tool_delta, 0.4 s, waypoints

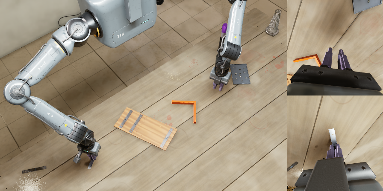R -350 1493 709, 0 100 0, 96 0 -29, 7. L 295 1461 1074, 0 100 0, 87 0 -49, 22. Base. Camera 1563, -6 81 58, 100 7 0

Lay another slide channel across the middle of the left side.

R627595500500501513493 L500500500500500500500 B500500500
